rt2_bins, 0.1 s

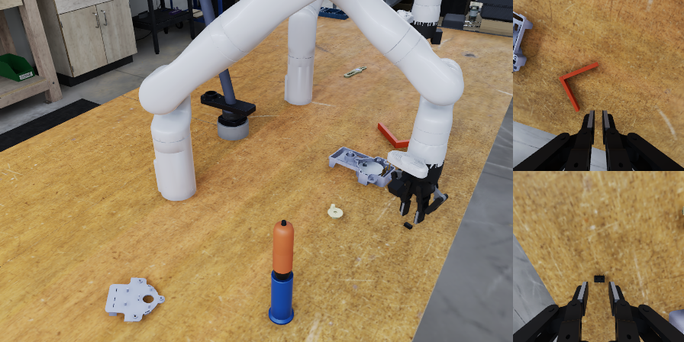R 612 -153 52, 0 0 -100, -94 35 0, 30. L 451 308 201, 0 0 -100, -39 92 0, 11. Camera 752 -1003 692, -46 69 -56, 84 55 -1

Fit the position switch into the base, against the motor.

0 128 127 126 128 128 127 165 128 128 128 128 128 128 224
